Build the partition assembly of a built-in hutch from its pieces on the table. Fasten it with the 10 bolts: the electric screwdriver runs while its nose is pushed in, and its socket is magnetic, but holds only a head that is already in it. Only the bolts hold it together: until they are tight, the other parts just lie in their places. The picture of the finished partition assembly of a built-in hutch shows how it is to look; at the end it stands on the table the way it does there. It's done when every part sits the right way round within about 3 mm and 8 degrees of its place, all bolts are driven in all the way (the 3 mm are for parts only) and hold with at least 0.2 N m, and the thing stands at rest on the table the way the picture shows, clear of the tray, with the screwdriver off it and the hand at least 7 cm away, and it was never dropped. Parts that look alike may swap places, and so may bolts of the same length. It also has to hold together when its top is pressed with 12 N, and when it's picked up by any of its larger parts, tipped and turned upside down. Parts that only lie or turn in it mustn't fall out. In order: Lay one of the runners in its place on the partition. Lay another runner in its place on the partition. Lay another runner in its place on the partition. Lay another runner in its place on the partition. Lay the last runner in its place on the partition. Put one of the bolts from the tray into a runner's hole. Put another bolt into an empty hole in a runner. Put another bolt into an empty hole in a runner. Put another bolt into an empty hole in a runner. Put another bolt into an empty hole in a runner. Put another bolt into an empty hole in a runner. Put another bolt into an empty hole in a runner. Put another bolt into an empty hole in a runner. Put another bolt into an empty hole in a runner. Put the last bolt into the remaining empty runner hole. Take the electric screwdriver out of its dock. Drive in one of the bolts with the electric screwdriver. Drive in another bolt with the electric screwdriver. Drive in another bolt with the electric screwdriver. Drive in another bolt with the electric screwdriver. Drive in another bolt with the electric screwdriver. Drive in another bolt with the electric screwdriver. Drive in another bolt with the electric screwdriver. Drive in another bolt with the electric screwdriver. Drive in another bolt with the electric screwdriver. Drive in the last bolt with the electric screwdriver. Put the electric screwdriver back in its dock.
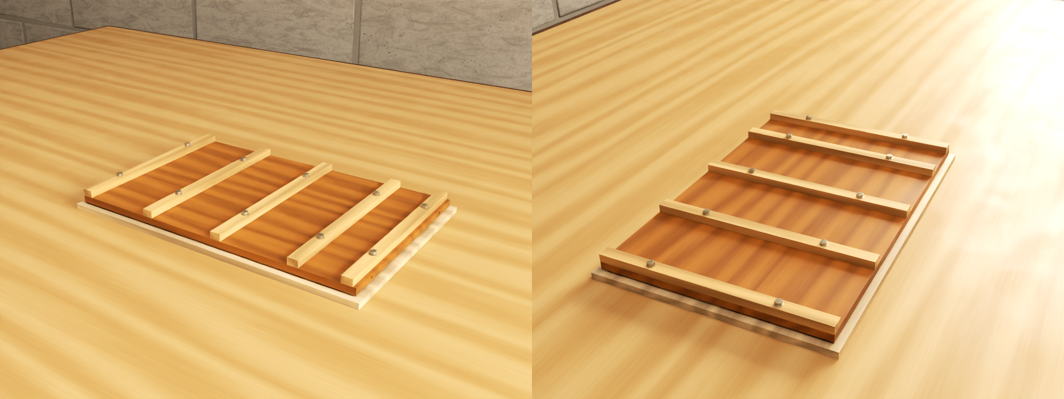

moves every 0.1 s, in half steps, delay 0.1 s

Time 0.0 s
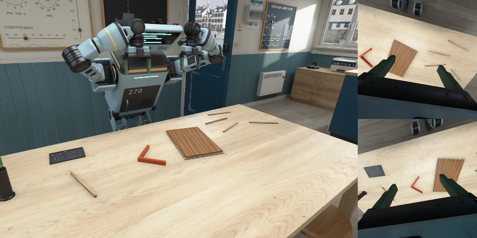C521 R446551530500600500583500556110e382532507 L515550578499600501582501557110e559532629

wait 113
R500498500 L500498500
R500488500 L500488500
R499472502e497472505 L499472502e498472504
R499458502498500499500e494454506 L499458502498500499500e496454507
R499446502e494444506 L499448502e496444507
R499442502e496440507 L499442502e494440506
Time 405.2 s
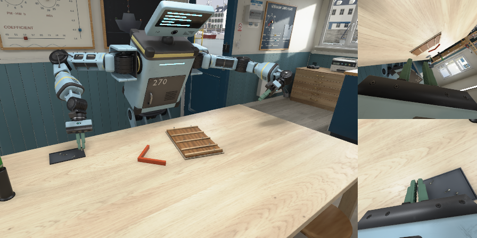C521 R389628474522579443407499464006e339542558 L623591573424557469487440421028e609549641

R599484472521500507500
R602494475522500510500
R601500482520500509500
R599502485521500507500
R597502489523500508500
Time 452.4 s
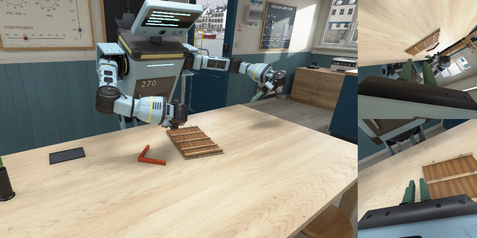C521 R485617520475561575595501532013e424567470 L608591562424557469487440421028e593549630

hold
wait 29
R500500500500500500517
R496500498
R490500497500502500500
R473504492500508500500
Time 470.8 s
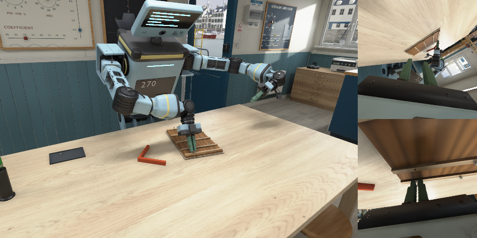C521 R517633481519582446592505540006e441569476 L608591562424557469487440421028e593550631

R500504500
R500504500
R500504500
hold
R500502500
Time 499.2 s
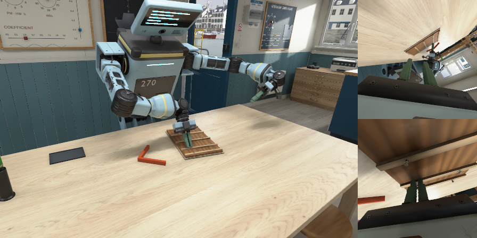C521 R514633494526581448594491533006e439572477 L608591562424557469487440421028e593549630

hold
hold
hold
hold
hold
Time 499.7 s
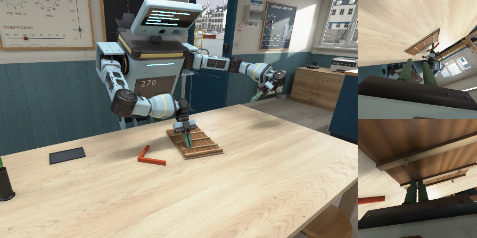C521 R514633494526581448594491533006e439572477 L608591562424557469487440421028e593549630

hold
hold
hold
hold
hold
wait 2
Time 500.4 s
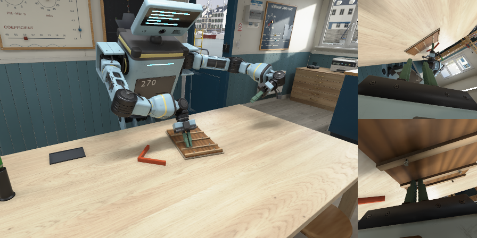C521 R514633494526581448594491533006e439572477 L608591562424557469487440421028e593549630

hold
hold
hold
hold
hold
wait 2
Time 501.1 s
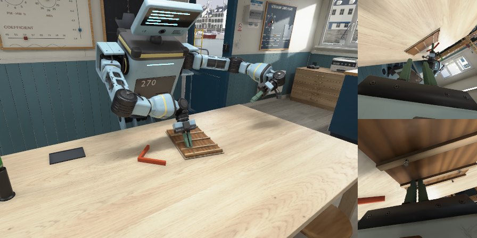C521 R514633494526581448594491533006e439572477 L608591562424557469487440421028e593549630

hold
hold
hold
hold
hold
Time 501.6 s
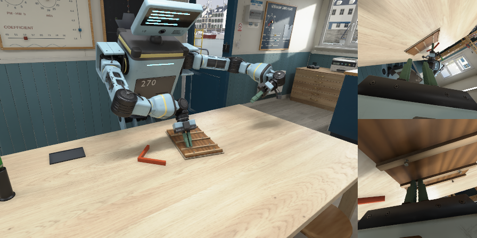C521 R514633494526581448594491533006e439572477 L608591562424557469487440421028e593549630

hold
hold
hold
hold
hold
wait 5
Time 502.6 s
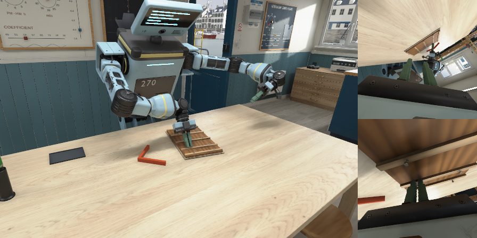C521 R514633494526581448594491533006e439572477 L608591562424557469487440421028e593549630

hold
hold
hold
hold
hold
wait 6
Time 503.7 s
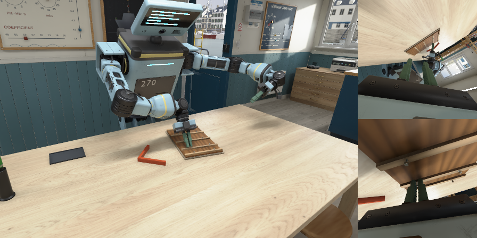C521 R514633494526581448594491533006e439572477 L608591562424557469487440421028e593549630

hold
hold
hold
hold
hold
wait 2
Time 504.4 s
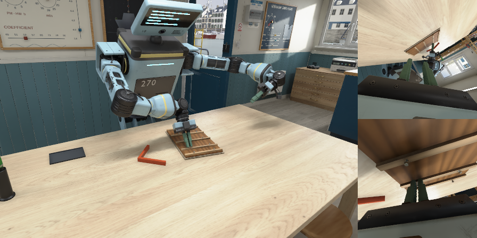C521 R514633494526581448594491533006e439572477 L608591562424557469487440421028e593549630

hold
hold
hold
R500500500500500500515
R500500500500500500507
hold
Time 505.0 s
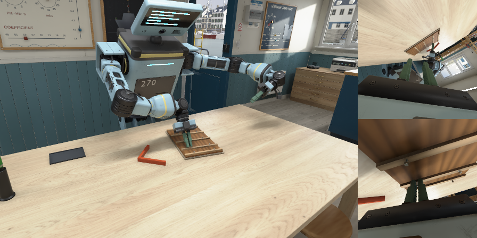C521 R514633494526581448594491533006e439572477 L608591562424557469487440421028e593549630

hold
hold
R500498500
R500496500
R500484500
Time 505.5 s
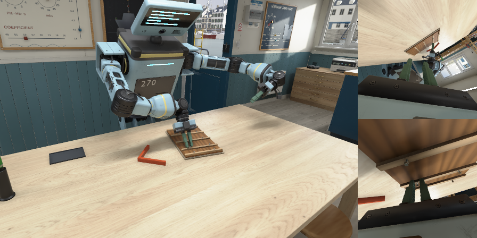C521 R514633494526581448594491533013e439572477 L608591562424557469487440421028e593549630

R499470497
R497452494
R490438490502502501500
R478422481504506502500
R465412472504510502500
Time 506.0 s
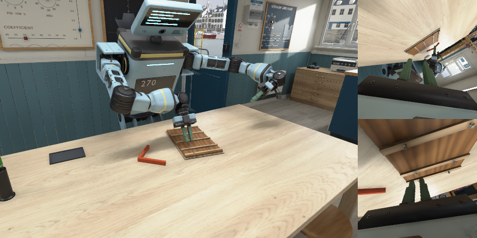C521 R513623492526581448594491532013e438567475 L608591562424557469487440421028e593549630

R457408466504510502500
R455408465505510503540
R454416464505512503540e458438477
R452428463505512503540e454434480
R451444465505512503536
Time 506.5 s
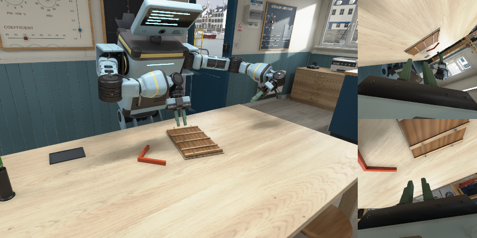C521 R502599484520584450597491523028e427552467 L608591562424557469487440421028e593549630

R454460468505512503500
R454474468505512503500
R453484465504512502500
R451492465504512500500
R451494465506512501500
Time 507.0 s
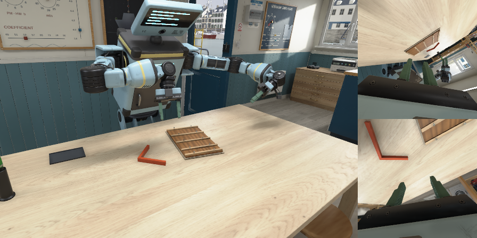C521 R488588474513587452599492512064e414545464 L608591562424557469487440421028e593549630

R453496465506512501500
R454498466505512503500
R453498470505510503500
R451494469504510500500
R451494469504512500500
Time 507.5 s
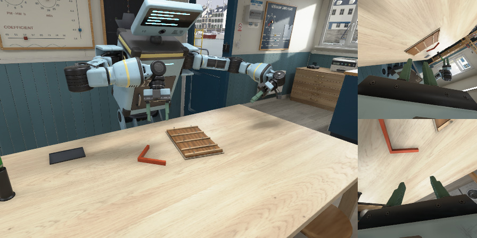C521 R475587465507589456600493501064e399544464 L608591562424557469487440421028e593549630

R451496469504512500500
R453496470506512501500
R452496472506512501500
R451496469504512500500
R451498469504510500500
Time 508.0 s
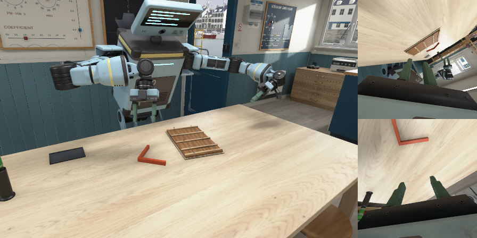C521 R462586457502592460599493489064e385543467 L608591562424557469487440421028e593549630

R450498471506510501500
R450498471506512501500
R450498471505512498500
R450496471505512498500
R449496472504512500500
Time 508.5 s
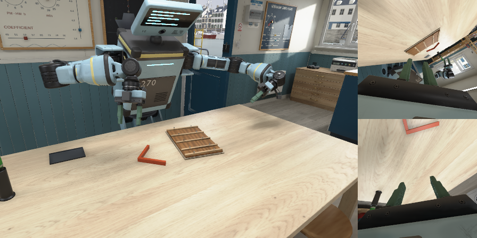C521 R448585448498594465597494479064e373543471 L608591562424557469487440421028e593549630

R449496472504510500500
R449496472504510500500e465490518
R451496473504512500500 Le500500500
R452496474505512498500
R451494473505512498500
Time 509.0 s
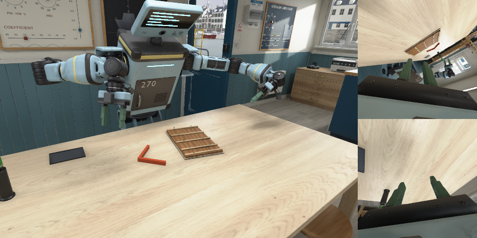C521 R435585441495595469595495469064e363541476 L608592562424557469487441421028e593550630

R448502474507512499500
R450494475505512498500
R448494479505510498500
R446496478504510500500
R447496476504512500500
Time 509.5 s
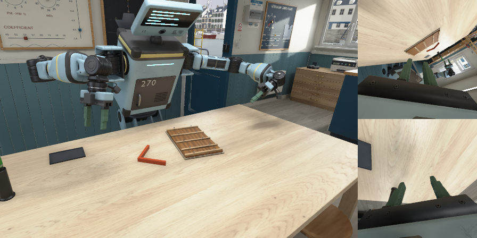C521 R420583434494597476590495458064e356541481 L608591562424557469487440421028e593549630

R448494474505512498500
R447494476504512497500
R449496477504512497500
R448496479505510498500
R450496480505510498500
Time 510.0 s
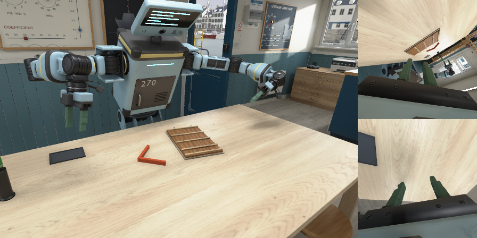C521 R406582427493598481585496448064e351541485 L608591562424557469487440421028e593549630

R448496479504512497500
R449496477504512497500
R449496477505512498500
R450496480505512498500
R447496480504510497500
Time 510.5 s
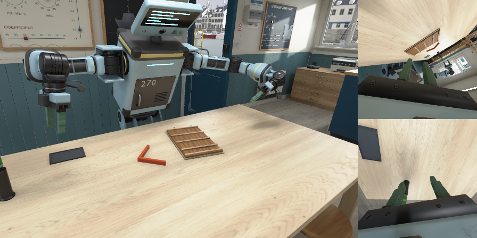C521 R391581421493599487579497439064e348540488 L608591562424557469487440421028e593549630

R447496480504510497500
R447496480504512497500
R446496482504512497500
R446496482504512497500
R449496481504510497500
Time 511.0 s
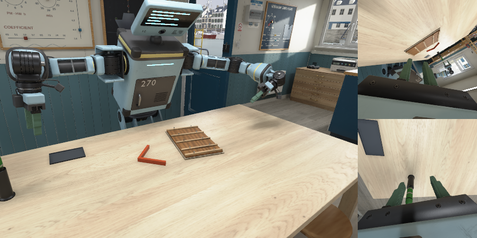C521 R378580416495599491573497431064e347540489 L608591562424557469487440421028e593549630

R448496483504510497500
R445494484504512497500
R445496484504512497500
R446498482504512497500
R447496480504510497500
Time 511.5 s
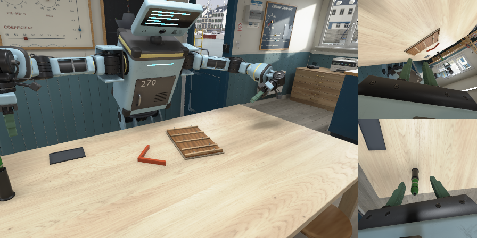C521 R362578411498600496564498423064e349540487 L608591562424557469487440421028e593549630

R447496480504510497500
R457502483503510499500
R469508490501508498500
R480512494
R489514499
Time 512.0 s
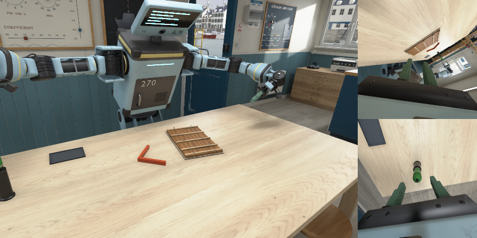C521 R350579407501600499556499417064e354539482 L608591562424557469487440421028e593549630

R496512498
R498506499
hold
hold
hold
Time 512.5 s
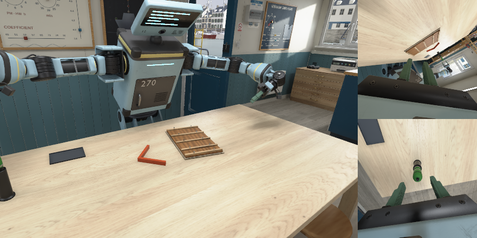C521 R348581407501600499556499417064e354540482 L608591562424557469487440421028e593549630

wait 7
R500506500
R500514500
R500532500
R499558502
R500576500
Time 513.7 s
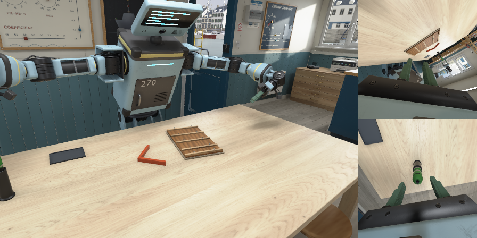C521 R348585407501600499556499417064e354541483 L608591562424557469487440421028e593549630

R501578498
R503566499
R502542501
R501520503
R500506500
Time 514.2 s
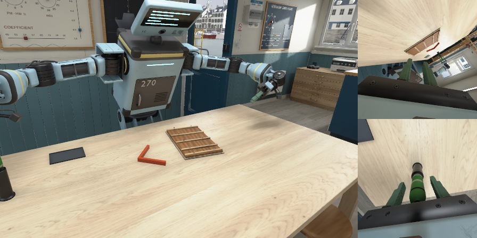C521 R348603407500600499556499417064e353545484 L608591562424557469487440421028e593549630

hold
hold
R500500500500500500460
R500500500500500500460
R500500500500500500460
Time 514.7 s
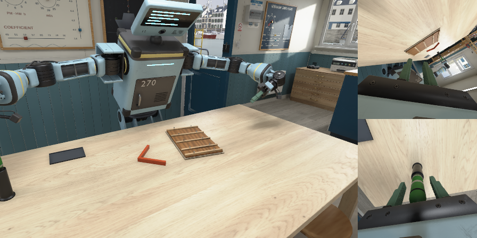C521 R348603407501600499556499417055e353546484 L608591562424557469487440421028e593549630

R500500500500500500460
R500500500500500500467
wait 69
R500496500
R500490500
R500474500
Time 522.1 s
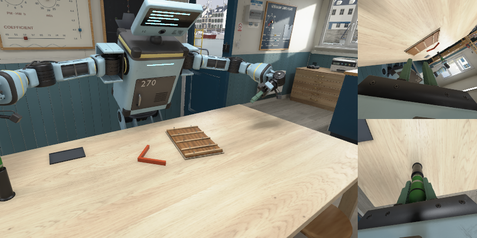C521 R348603407500600499556499417029e353546484 L608591562424557469487440421028e593549630

R500456500
R501438498
R501426498e509474491
R503420499 Le500500500
R502422501e512474491
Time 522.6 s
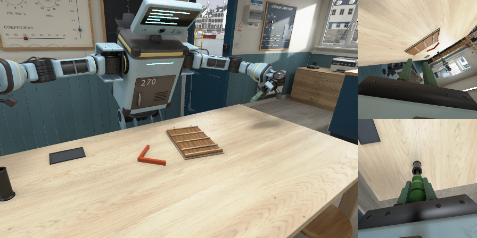C521 R348587406501600499556498417029e353542483 L608590562424557469487440421028e593548630

R502430501502500501500 Le501510503
R504434500e512472491
R510464507502502501500
R520468509498504499500
R541496520502506501500
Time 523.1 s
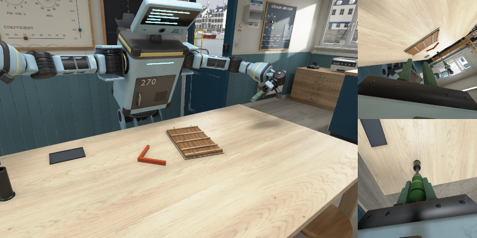C521 R350572407501600499555499417029e356536481 L608591562424557469487440421028e593548630

R565500531500508500500
R586504539500512500500
R598508546501514498500
R600508547501514498500
R596508545501514498500
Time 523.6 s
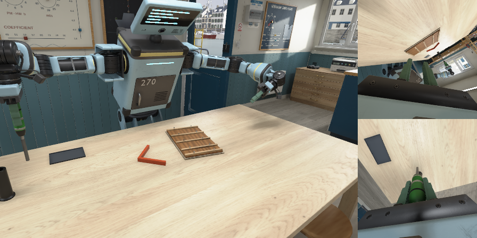C521 R371573417500600499547499412029e349539487 L608591562424557469487440421028e593548630

R595508547501512498500
R594508549501512498500
R593506550501514498500
R592506552501514498500
R590508553500514500500
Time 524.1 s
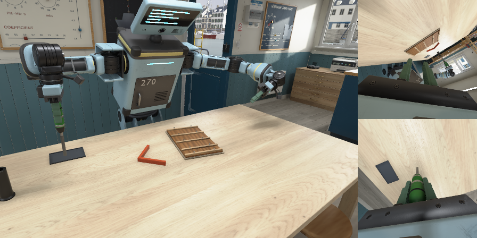C521 R394575428500600499536499407029e348540488 L608591562424557469487440421028e593548630

R589508555503514499500e518498483 L500500500500500500472
R590508557503514499500 L496502500e502506505
R590508560500514500500e527498476 L485506499503500499500
R587508563500514500500 L465516497508500498500
R585500562499514497500 L449518493511500497500
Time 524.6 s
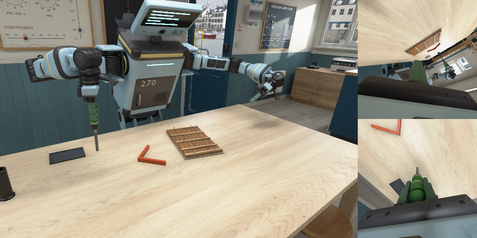C521 R420577446499600499522499403029e354541482 L605592561424558470487442420000e593549631

R581510564503512499500 L429534493519502499500
R580504563500512500500e547496468 L419534490520502497500
R580504566500514500500 L414536490521500495500
R580504570500514500500 L412536491522500498500
R579504568501514498500 L411534488522502498500
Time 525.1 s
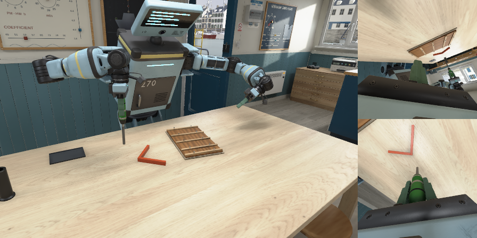C521 R443579464499600499510499400029e366540474 L584601559426565482485457411000e592549637

R576508566501514498500 L409536487522502498500
R576508566500514500500e578496474 L408534489522502498500
R574508569500512500500 L411534493521502500500
R575506572500512500500 L413536492521502500500
R575508577502514501500e595496483 L412540491522502501500
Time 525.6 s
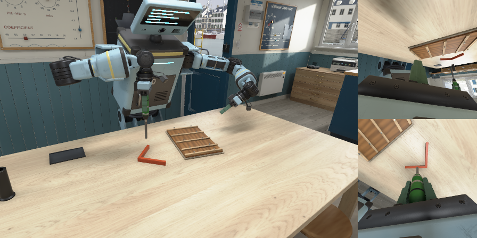C521 R464582482500600499497499400029e387539467 L559611556427568497482477404000e592551632

R575502577501514498500 L413534489521500500500
R572504577501514498500 L412536491520500501500
R569506578500514500500 L413540492520502501500
R568506580500514500500e602494509 L422546492520502501500e497526442
R566506581501514498500 L443548492512500502500
